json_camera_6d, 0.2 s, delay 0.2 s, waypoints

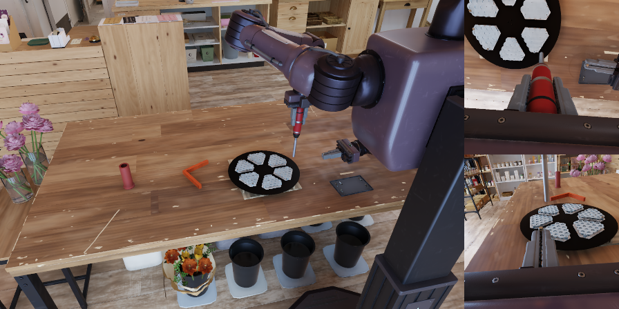R 382 6 1309, -97 22 -8, -19 -56 80, 2. L 248 -125 1203, 1 82 57, 98 -13 17, 29. Base. Camera 1644, -1 -82 -58
{"right": {"position": [0.382, 0.006, 1.309], "rotation": [-0.133, -0.796, -0.590, -0.195, -0.563, 0.803], "gripper": 0.002}, "left": {"position": [0.248, -0.125, 1.203], "rotation": [-0.218, -0.559, 0.800, 0.976, -0.131, 0.174], "gripper": 0.029}, "base": [0.000, 0.000, 0.000]}

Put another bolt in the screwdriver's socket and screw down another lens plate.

{"right": {"position": [0.382, 0.006, 1.309], "rotation": [-0.140, -0.798, -0.586, -0.194, -0.559, 0.806], "gripper": 0.000}, "left": {"position": [0.363, -0.154, 1.191], "rotation": [-0.201, -0.559, 0.804, 0.980, -0.124, 0.158], "gripper": 0.000}, "base": [0.000, 0.000, 0.000]}
